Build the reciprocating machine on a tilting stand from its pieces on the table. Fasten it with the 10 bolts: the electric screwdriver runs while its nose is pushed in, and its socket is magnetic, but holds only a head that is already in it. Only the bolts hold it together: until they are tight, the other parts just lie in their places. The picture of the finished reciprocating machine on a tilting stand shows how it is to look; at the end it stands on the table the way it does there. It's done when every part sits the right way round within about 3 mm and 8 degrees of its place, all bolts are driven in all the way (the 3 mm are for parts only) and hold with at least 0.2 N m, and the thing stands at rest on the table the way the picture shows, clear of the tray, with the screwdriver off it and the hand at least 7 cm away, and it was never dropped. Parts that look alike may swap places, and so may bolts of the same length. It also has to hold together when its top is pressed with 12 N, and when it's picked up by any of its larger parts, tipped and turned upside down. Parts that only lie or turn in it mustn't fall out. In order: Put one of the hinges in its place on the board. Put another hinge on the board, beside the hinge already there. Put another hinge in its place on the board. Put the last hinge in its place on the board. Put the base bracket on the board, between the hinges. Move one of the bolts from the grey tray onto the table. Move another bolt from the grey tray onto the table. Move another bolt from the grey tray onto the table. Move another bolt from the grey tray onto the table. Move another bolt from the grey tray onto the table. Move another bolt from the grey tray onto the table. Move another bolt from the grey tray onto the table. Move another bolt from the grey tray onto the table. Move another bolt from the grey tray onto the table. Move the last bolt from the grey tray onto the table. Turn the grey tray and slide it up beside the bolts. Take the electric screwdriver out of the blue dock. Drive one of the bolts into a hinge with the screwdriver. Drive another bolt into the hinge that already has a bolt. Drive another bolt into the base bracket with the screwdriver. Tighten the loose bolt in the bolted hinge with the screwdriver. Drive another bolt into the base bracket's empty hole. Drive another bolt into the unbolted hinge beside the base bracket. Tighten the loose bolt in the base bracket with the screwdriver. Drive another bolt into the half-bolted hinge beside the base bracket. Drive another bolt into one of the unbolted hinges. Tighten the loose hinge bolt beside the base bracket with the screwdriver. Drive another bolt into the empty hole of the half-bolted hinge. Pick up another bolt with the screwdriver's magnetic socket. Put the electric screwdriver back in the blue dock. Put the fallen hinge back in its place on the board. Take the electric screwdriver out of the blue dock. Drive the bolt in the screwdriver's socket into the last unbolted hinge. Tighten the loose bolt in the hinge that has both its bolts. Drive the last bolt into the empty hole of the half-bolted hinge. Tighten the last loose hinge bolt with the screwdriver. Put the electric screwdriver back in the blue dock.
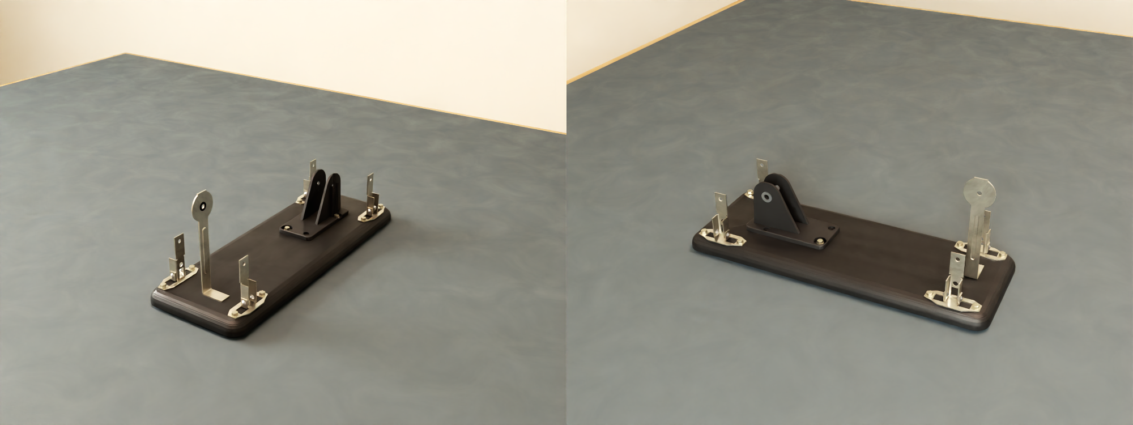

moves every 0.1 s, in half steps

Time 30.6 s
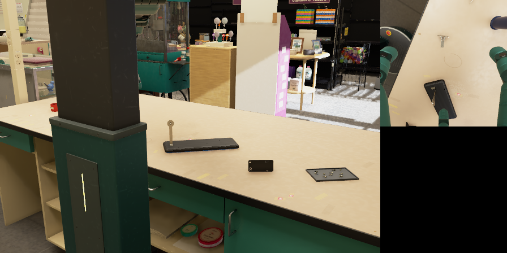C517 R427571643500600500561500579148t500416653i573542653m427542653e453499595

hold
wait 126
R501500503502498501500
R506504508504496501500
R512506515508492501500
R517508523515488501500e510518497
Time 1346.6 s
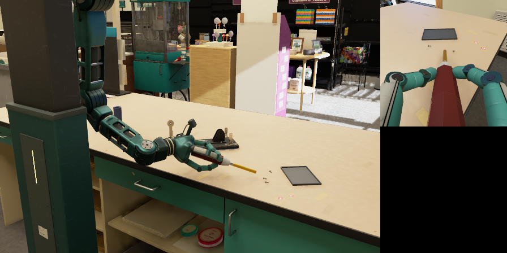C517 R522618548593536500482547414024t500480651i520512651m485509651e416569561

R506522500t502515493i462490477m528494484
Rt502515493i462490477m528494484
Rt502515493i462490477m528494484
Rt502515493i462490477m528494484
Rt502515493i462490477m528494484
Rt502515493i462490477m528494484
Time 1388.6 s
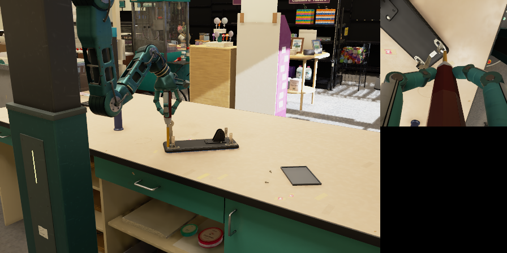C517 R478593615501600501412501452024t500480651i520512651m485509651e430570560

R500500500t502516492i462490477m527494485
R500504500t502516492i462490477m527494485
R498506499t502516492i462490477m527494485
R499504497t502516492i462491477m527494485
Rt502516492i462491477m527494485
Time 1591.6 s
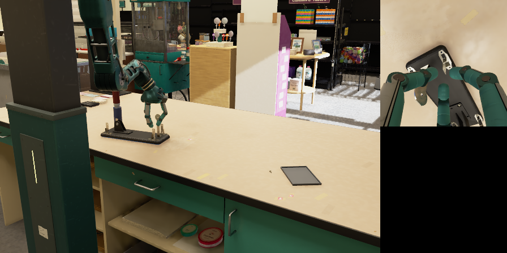C517 R461612644500600500401500487022t500481652i517510653m483510653e431552577

hold
hold
hold
hold
hold
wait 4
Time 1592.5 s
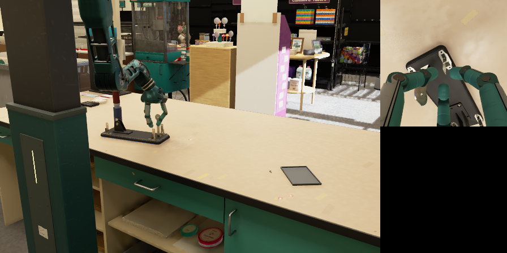C517 R461612644500600500401500487022t500481652i517510653m483510653e431552577

hold
hold
hold
hold
hold
hold
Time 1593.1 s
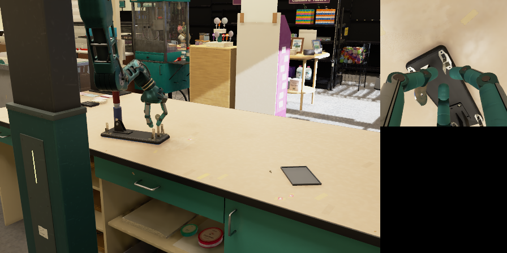C517 R461612644500600500401500487022t500481652i517510653m483510653e431552577

hold
hold
hold
hold
hold
hold
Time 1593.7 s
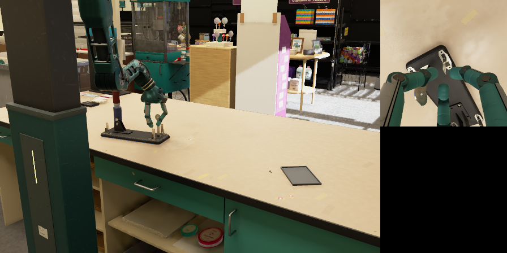C517 R461612644500600500401500487022t500481652i517510653m483510653e431552577

hold
hold
hold
hold
R500492500
R500478500
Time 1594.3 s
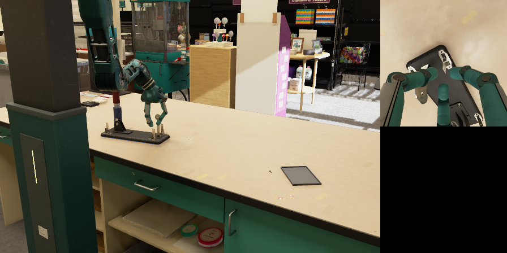C517 R461611644500600500401500487022t500481652i517510653m483510653e431552577

R500462500
R498446499
R500444500
R500452500
R500468500
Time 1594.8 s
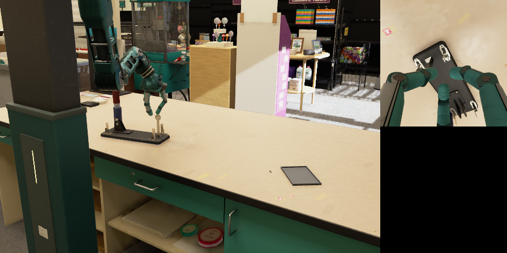C517 R461598644500600500401500487022t500481652i517510653m483510653e431552577

R500484500
hold
hold
hold
hold
hold
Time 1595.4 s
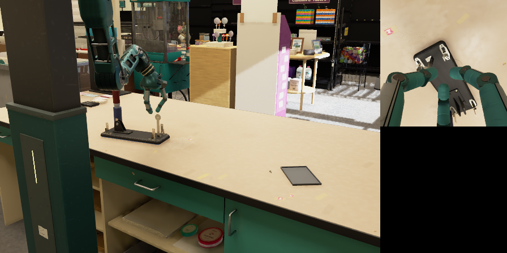C517 R461597644500600500401500486022t500481652i517510653m483510653e431552578

hold
hold
Rt500495502i505503502m496503502
Rt500477506i520512505m480512505
Rt500453505i540523504m460523504
Rt500447500i547527499m452528499
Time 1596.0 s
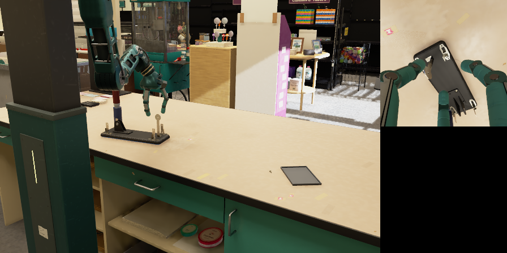C517 R461597644500600500401500486065t500458658i535520658m466520658e431552578

Rt500458495i538522495m461522495
Rt500478494
Rt500491496
hold
hold
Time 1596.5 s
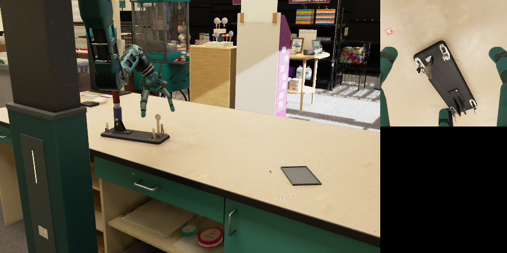C517 R461597644500600500401500486148t500416652i572542653m427542653e431552578

Rt500499500
hold
hold
Rt500501500
hold
hold
